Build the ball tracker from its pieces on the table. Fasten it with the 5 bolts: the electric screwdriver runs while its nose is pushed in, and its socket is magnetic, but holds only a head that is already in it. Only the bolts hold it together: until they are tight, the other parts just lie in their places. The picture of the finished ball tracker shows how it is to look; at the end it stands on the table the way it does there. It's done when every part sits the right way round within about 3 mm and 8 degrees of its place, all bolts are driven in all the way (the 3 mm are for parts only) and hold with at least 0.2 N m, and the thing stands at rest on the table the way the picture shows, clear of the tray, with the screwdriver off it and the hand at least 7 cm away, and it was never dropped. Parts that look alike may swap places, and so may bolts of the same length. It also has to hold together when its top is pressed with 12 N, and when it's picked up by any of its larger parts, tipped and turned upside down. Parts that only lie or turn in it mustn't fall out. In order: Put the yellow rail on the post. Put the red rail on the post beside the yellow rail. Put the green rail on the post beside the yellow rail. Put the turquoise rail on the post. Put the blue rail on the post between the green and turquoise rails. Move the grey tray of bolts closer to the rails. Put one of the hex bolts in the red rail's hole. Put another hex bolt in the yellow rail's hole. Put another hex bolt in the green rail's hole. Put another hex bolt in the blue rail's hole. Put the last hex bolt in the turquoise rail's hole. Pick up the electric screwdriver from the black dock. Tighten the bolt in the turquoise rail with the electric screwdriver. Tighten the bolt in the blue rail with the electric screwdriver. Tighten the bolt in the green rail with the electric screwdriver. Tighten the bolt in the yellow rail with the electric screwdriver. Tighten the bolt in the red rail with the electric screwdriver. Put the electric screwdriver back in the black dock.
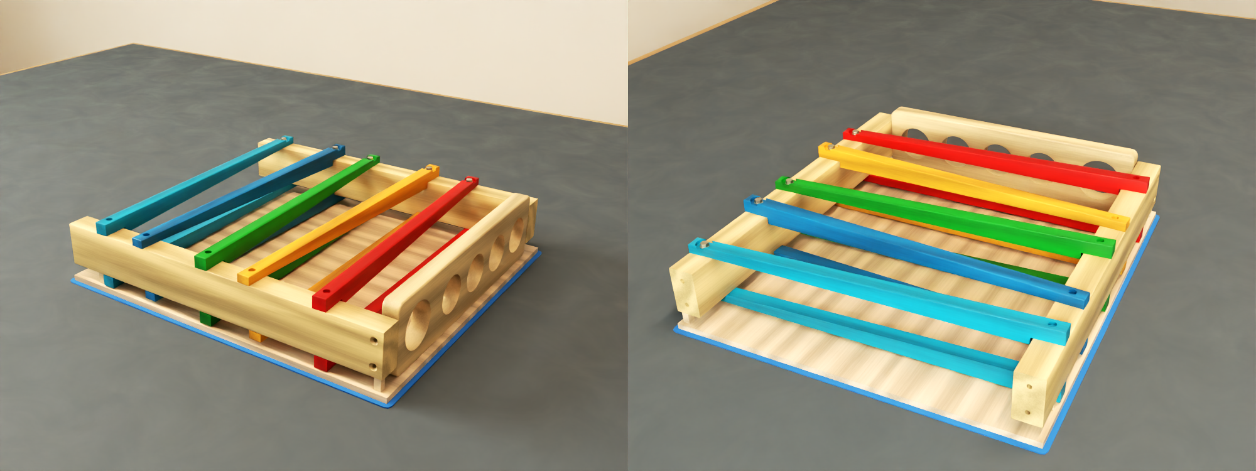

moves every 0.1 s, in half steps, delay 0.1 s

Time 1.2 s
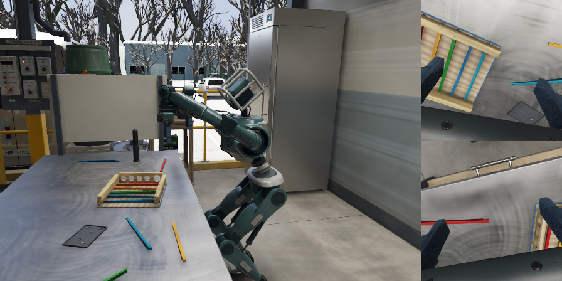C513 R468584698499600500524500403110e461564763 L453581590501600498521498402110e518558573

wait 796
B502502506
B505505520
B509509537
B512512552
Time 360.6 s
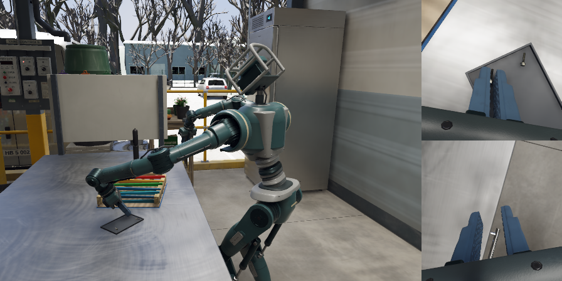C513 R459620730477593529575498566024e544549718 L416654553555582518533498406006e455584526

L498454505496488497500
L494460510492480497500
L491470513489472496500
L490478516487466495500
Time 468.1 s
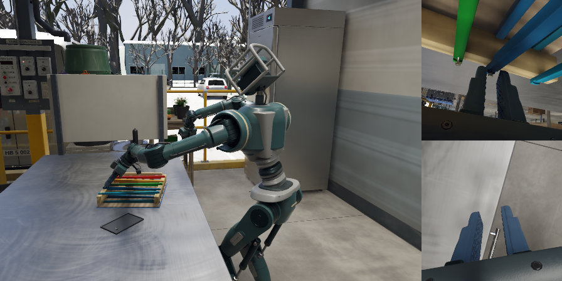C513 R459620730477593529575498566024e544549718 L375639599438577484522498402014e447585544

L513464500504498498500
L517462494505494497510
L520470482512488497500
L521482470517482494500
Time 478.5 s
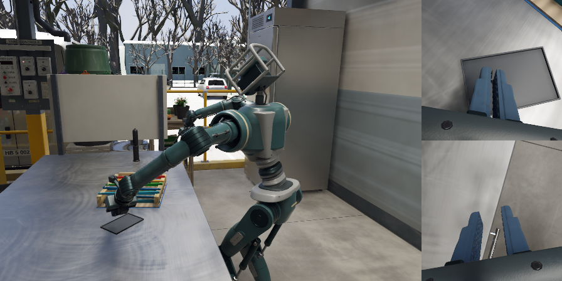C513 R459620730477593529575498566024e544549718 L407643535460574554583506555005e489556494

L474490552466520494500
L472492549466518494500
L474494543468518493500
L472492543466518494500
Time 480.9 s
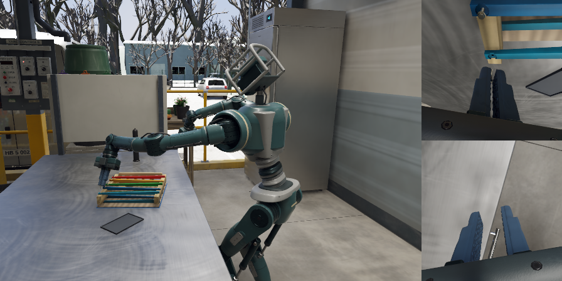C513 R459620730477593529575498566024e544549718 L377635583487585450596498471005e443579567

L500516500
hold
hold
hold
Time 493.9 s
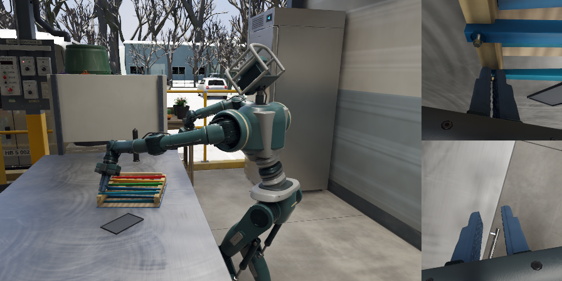C513 R459620730477593529575498566024e544549718 L376642584486585450596498471005e443579570

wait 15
L500500500
L500498500
L500496500500500500514
L500496500500500500509
hold
hold
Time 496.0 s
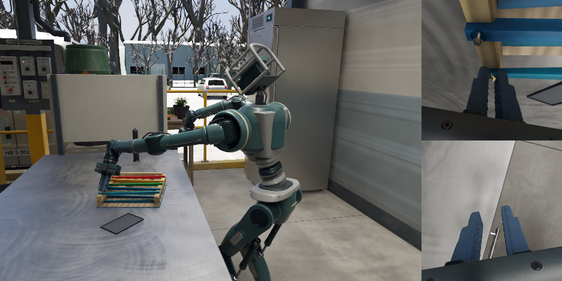C513 R459620730477593529575498566024e544549718 L376641584486585450596498471014e443579570

hold
L501496502
L502492504
L502482508
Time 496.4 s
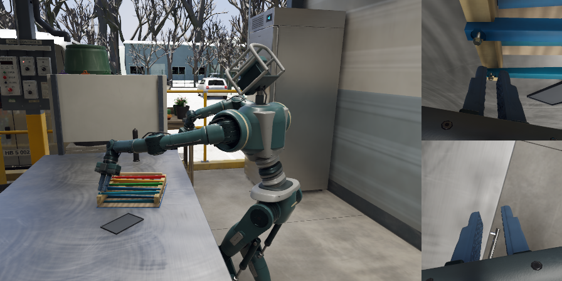C513 R459620730477593529575498566024e544549718 L376641584486585450596498471014e443579570

L503472512
L507458519503498501500
L510452526507494501540
L515454540513490500540
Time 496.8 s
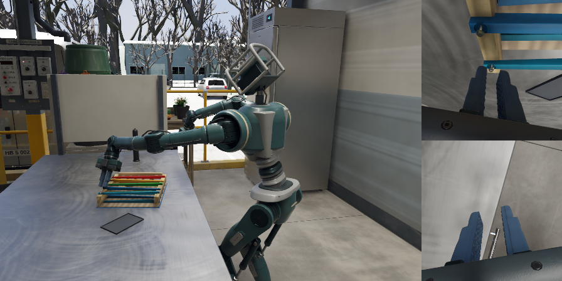C513 R459620730477593529575498566024e544549718 L377636587486586450596499471014e443576569

L520462555518486500540
L522470569522480500535
L525474579527478500500
L526476585529476500500
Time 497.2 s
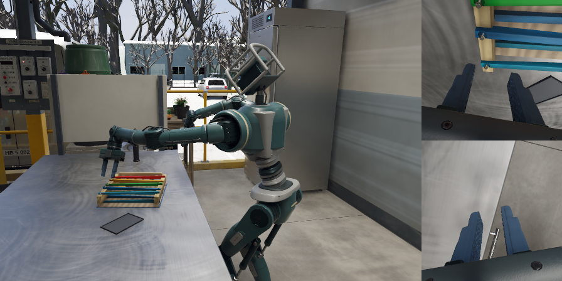C513 R459620730477593529575498566024e544549718 L381627598490591460598502481045e442572571

L526478587531476500500
L526480585531476500500
L526480581530476501500
L526476581527476500500
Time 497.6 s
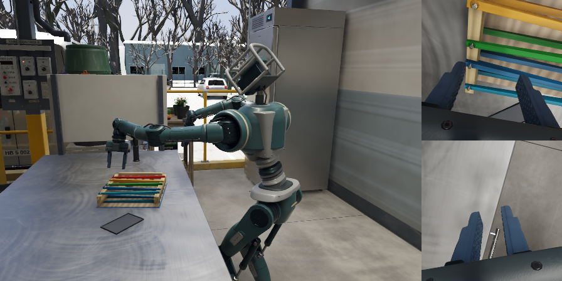C513 R459620730477593529575498566024e544549718 L386623616495598479600505499062e443571576

L525476579527478500500
L525476579530478501500
L524478577530478501500
L522476578530478501500
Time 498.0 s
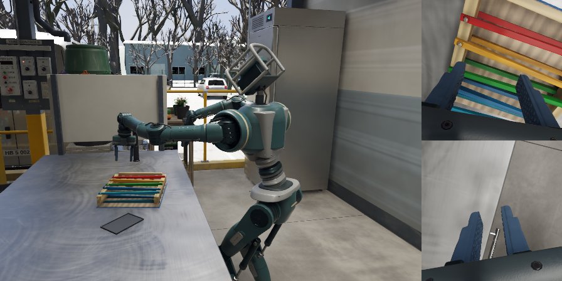C513 R459620730477593529575498566024e544549718 L391618634496600499598505517062e443570579

L521476576527478500500
L520478570525480501500
L517484558521484501500
L513488540515488499500
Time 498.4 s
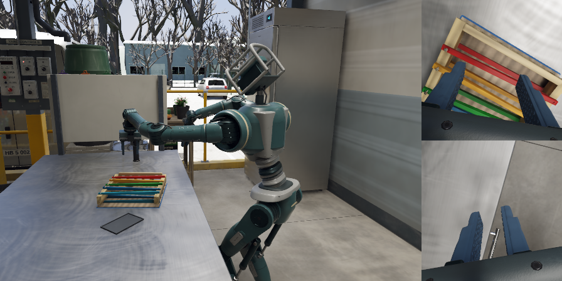C513 R459620730477593529575498566024e544549718 L396613650493598517595501532062e444571582

L507492523509494500500
hold
L499500503
hold
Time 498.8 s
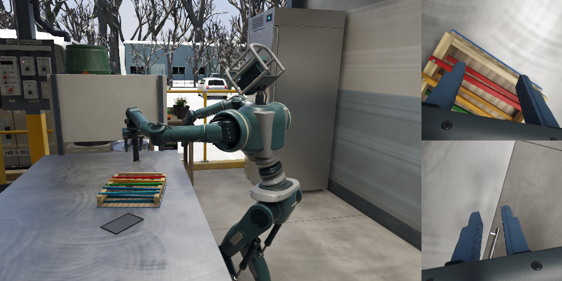C513 R459620730477593529575498566024e544549718 L397611656492597524593498538062e444571583

hold
hold
R500496500 L499496498
R500484500e500484500 L500484500
R500466500e500466500 L500466500
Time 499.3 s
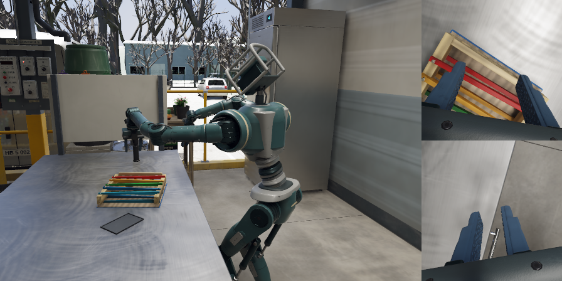C513 R459620730477593529575498566024e544549718 L397611656492597524593498538062e444571583

R500450500e500450500 L500450500e500454500
R500444500e500444500 L502444499e500448500
R500442500e500442500 L500444500e500444500
R500448500e498446501 L500448500e500446500
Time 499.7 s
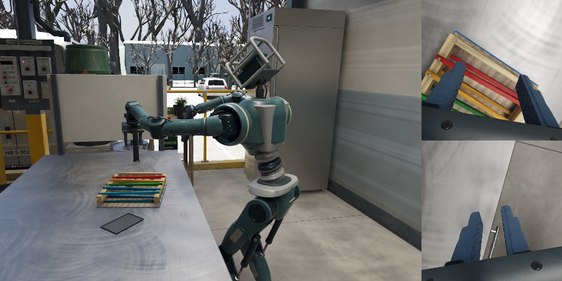C513 R459610730477593529575498566024e544540718 L397602656492597524593498538062e444562583

R500458500e499456503 L499458498
R500474500 L500474500
hold
hold
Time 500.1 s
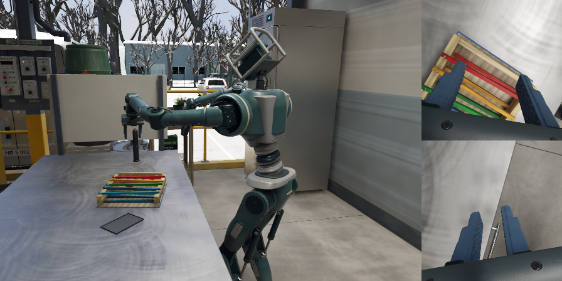C513 R459601730477593529575498566024e544531718 L397593656492597524593498538062e444553583

hold
hold
hold
hold
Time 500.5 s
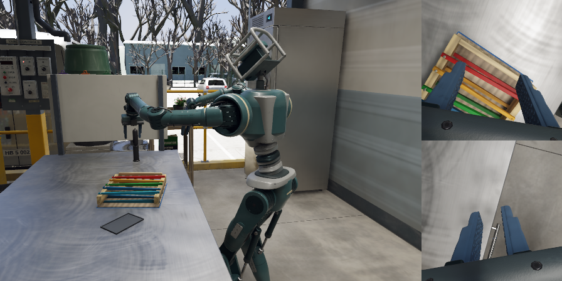C513 R459601730477593529575498566024e544531718 L397593656492597524593498538062e444553583

B501499500
B505496500
B510491500
B516486500
B522482499
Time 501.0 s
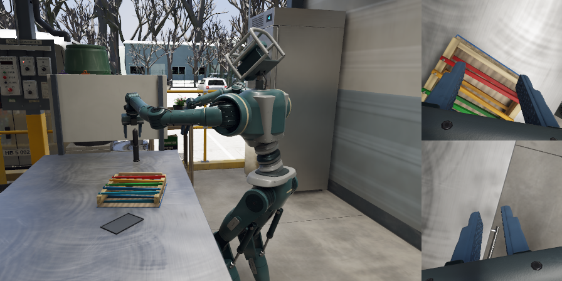C513 R458601733477593529575498566024e544531721 L397592659492597524593498538062e443553585

B527478499
B531474499
B535470500
B538467499
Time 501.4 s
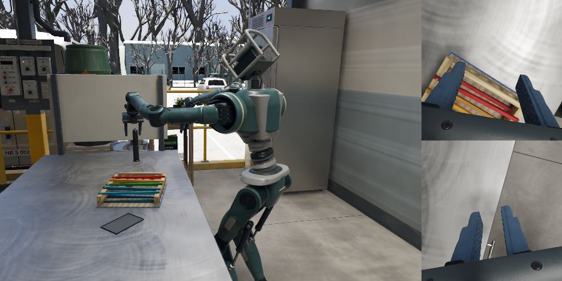C513 R455601748477593529575498566024e541531734 L393593674492597524593498537062e440553599

B541465499
B543463499
B545462499
B546461499
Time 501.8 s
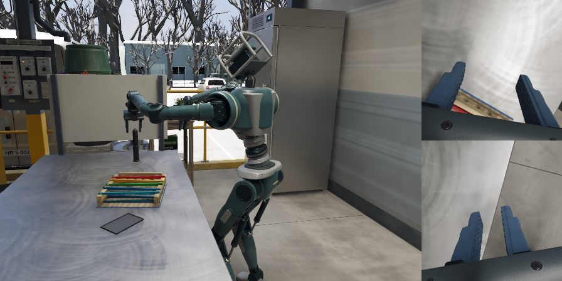C513 R450601771477593529575498566024e536531756 L388593697492597524593498537062e435553621

B546461499
B546461499
B545462499
B543464499
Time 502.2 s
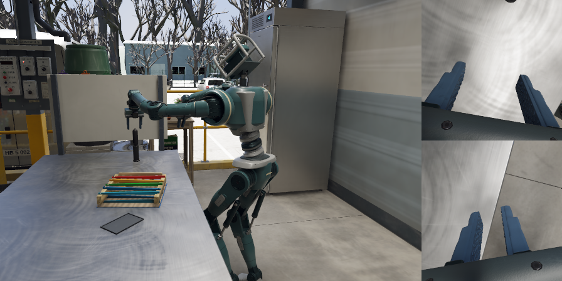C513 R445601796478593529575498566024e531531781 L383593723492597524593498537062e430553646

B540466499
B536469499
B533472499
B529476500
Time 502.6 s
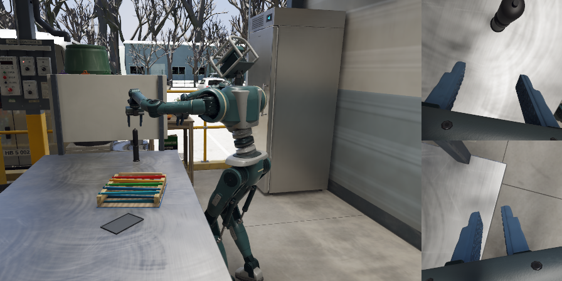C513 R441601817478593529576498565024e527531803 L379593744492597524593498537062e425553668

B524479500
B519484500
B514488499
B508493499
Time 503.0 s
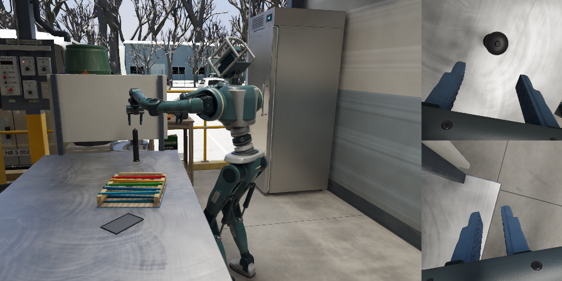C513 R439601830478593529576498565024e524531816 L376593757492597524593498536062e422553682

hold
hold
hold
hold
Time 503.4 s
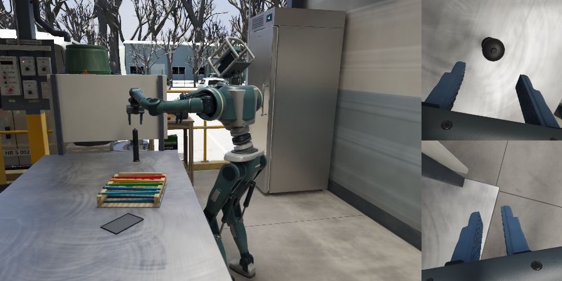C513 R438601831478593529576498565024e524531819 L376592758492597524593498536062e422553685

hold
hold
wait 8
L499502503
L498506505
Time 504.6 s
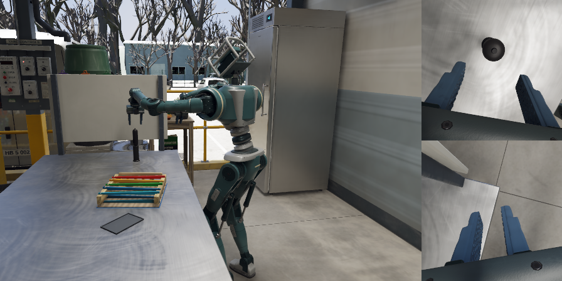C513 R438601831478593529576498565024e524531819 L376593758492597524593498536062e422553685

L496512506
L495520509500498500500
L494526510
L494526512
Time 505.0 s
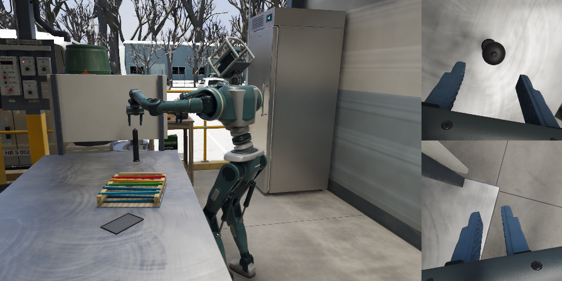C513 R438601831478593529576498565024e524531819 L375595760492597524593498537062e422554687

L496520506
L499514503
L498508501
hold
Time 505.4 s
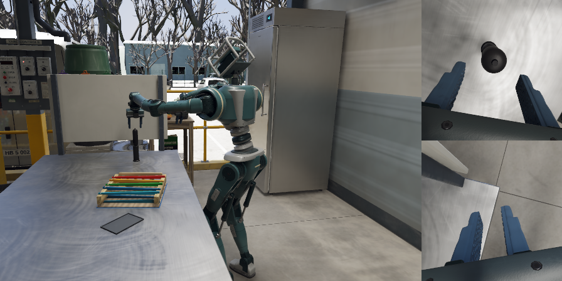C513 R438601831478593529576498565024e524531819 L374599761492597524593498537062e423555689

hold
hold
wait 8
L501502502
L500508504
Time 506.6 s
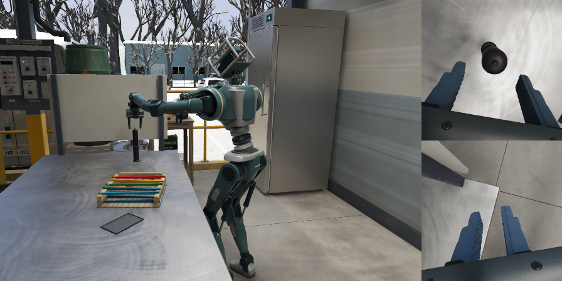C513 R438601831478593529576498565024e524531819 L374600761492597524593498537062e423555689

L499520507
L499536512
L496550515
L497556517
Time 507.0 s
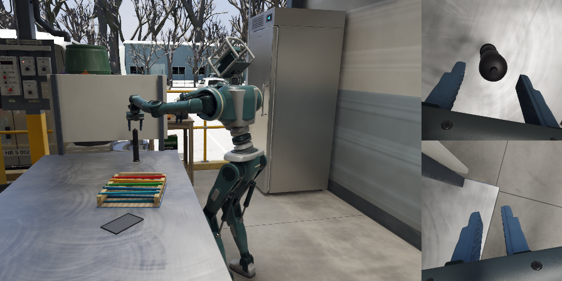C513 R438601831478593529576498565024e524531819 L374605763492597524593498537062e424556691

L497554512500500500488
L496548511
L495536509
L497524508
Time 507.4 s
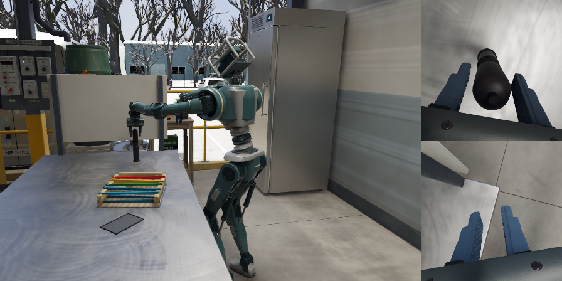C513 R438601831478593529576498565024e524531819 L373616766492597524593498537050e427560696

L497514504
hold
hold
L499500498500500500460
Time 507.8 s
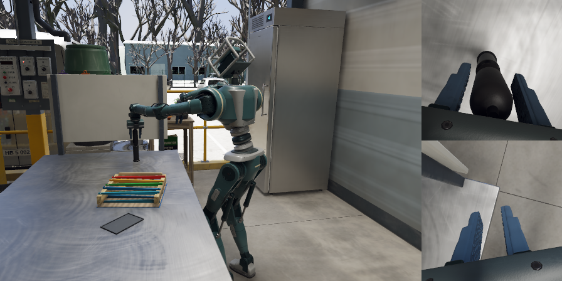C513 R438601831478593529576498565024e524531819 L373618767492597524593498537050e428561699

L499500498500500500460
L500500500500500500460
L500500500500500500460
hold
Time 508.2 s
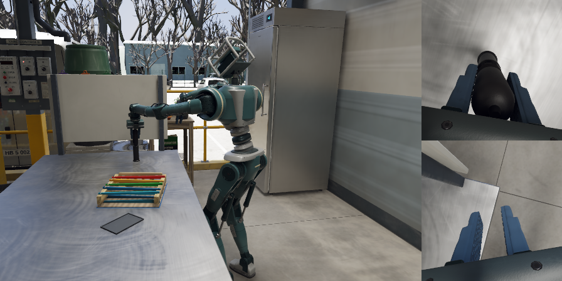C513 R438601831478593529576498565024e524531819 L373618766492597524593498537036e428561698

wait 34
R502498504 L501498502
R507494510 L501494502
R513488518 L501486502
R522480527 L501468502
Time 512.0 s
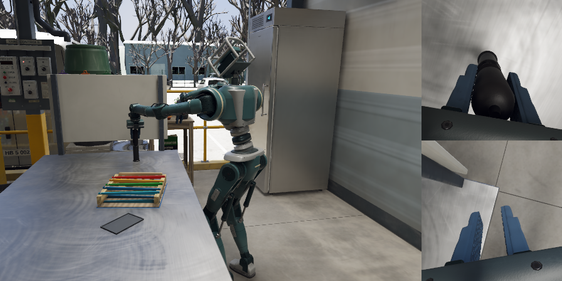C513 R439601832478593529576498565024e524530819 L373618766492597524593498537036e428561699

R532472538 L501448502
R540464550 L503426501
R542462555 L503410501
R540466550 L502398499
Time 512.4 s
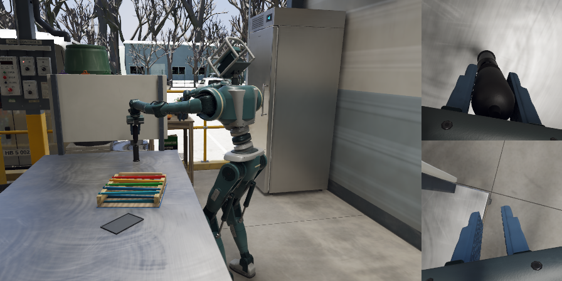C513 R445595840478593529576498565024e531528823 L373609767492597524593498537036e427557698

R530472539 L503400496
R521482525 L501412488
R514490515 L499434474500498500500
R508494507 L496458451500496500500
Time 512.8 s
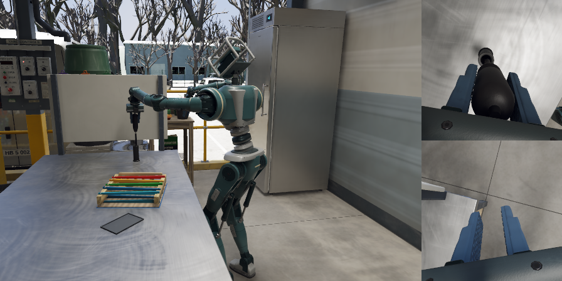C513 R451589848478593529576498565024e538527825 L374589766492597524593498537036e426547697

L499482429500496500500
L500506407500496500500
L499520396500494500500
L498528390499494498500
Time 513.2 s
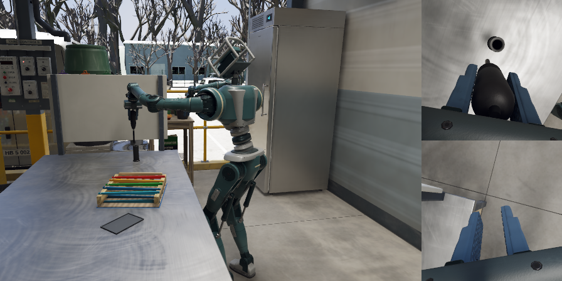C513 R452589849478593529576498565024e539526826 L373585752491597524592499540036e421549681

L500528389499494498500
L500526389499494498500
R500500500 L502522388500494500500
L502520390502494499500
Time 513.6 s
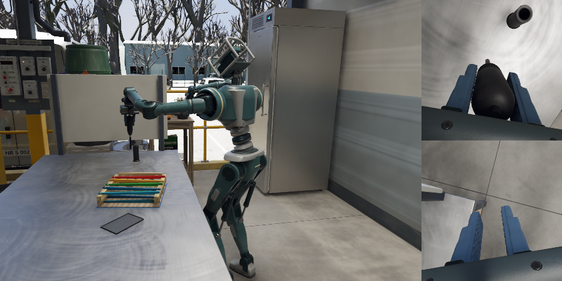C513 R452589849478593529576498565024e539526826 L373590729490597523590499544036e420554657

L502516388500494500500
L502512388499494498500
L501510391499494498500
L501508397500494500500
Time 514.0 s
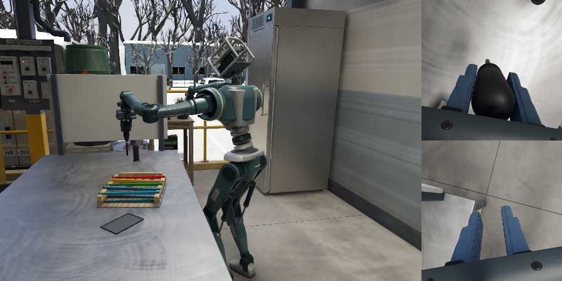C513 R452589849478593529576498565024e539526826 L373594706489597523588499548036e425556637

L502508399500496500500
L502508394500494500500
L502506390500494500500
L504504389500494500500
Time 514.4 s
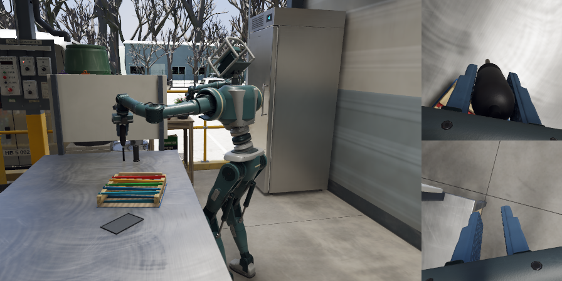C513 R452589849478593529576498565024e539526826 L374597684488597523586498551036e434553621

L507502390499494498500
L505498391497494499500
L502496390498494501500
L500498389500494500500
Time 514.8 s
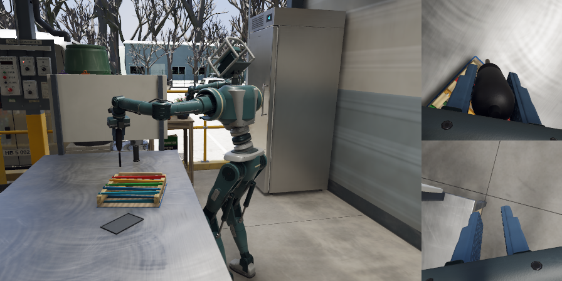C513 R452589849478593529576498565024e539526826 L375598661488597522584498555036e444547608

L501498386500494500500
L502494388500494500500
L502490388498494501500
L500488389498492501500
